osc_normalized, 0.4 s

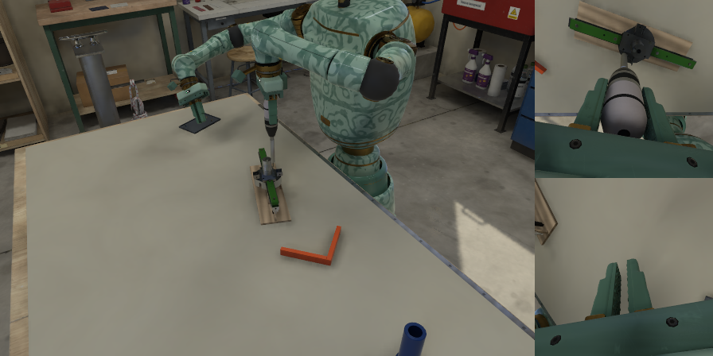R 551 -230 96, 0 61 -79, 69 -57 -44, 9. L 471 206 273, -1 0 -100, -23 -97 0, 36. Base. Camera 908 1126 779, -34 -75 -57, -90 44 -5

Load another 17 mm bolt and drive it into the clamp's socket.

[0.057, -0.324, -0.093, -0.442, -0.328, 0.583, 0.82, -0.003, -0.001, -0.180, 0.000, 0.000, 0.000, 0.98, 0.000, 0.000, 0.000]
